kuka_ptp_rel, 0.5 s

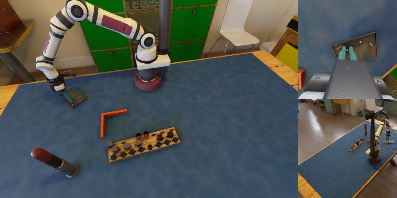R joints 81 53 85 -13 50 -21, 73 -462 19, 0 0 -100, -95 -30 0, 11. Camera 654 -95 614, -63 9 -77, 18 98 -3

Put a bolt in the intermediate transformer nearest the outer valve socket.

PTP_REL {A1 0.02, A2 0.45, A3 -0.04, A4 0.13, A5 -0.47, A6 0.10}
GRIP(0.0)
